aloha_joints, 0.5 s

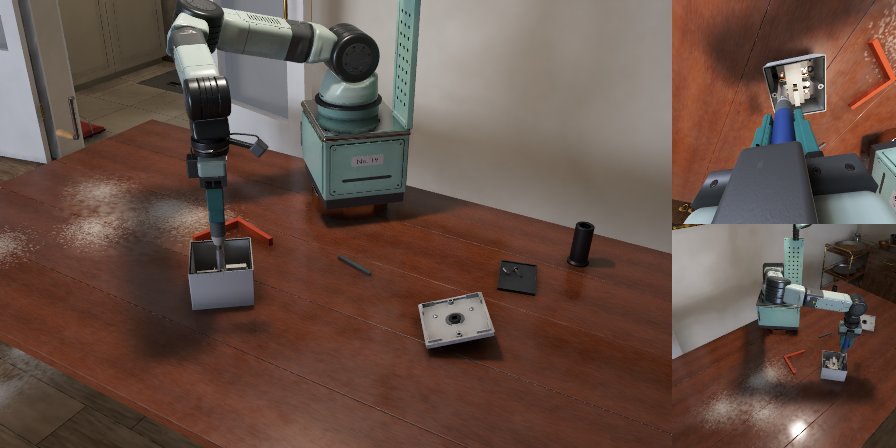R joints -4 74 80 93 -74 80 100, 359 354 203, 0 -1 -100, -9 -100 1, 30. Camera 419 1519 820, -21 -85 -49, -97 24 1
[-0.075, 1.289, 1.398, 1.632, -1.299, 1.396, 1.746, 0.31]

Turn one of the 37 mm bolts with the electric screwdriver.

[-0.075, 1.296, 1.389, 1.634, -1.305, 1.385, 1.747, 0.00]
